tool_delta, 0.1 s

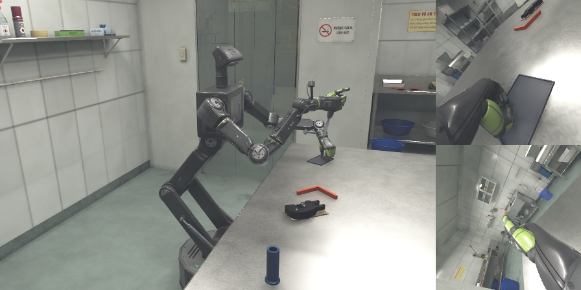R 561 293 1714, 53 -18 83, 85 18 -50, 0, tips 65 95 80, 22 52 78, 5 50 78, -12 48 77, -29 50 75. L 623 748 2042, 3 99 -12, -21 12 97, 4, tips 18 -33 106, 18 -61 108, 7 -44 74, -10 -41 66, -21 -39 60. Base. Camera 749, -1 30 95, 100 2 0

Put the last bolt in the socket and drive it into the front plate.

R500500500500499500500t499501500i500500499m500500500r500500499l500500499 L500500503500500500499t500499500i501500500m500500500r500500500l500500500 B500500500
